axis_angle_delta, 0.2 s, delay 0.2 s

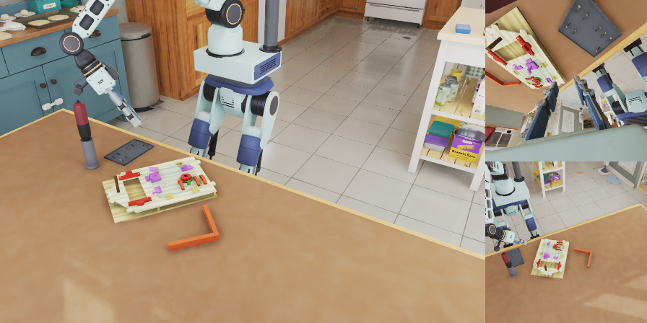R 512 -24 159, -25 49 -84, -65 -72 -23, 40. Base. Camera 1338 923 773, -71 -46 -54, -54 84 0

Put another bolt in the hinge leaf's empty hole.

position: -1.1 -3.5 -0.6; rotation: 0.36 0.51 -0.78 17.0
base: 0.0 0.0 0.0
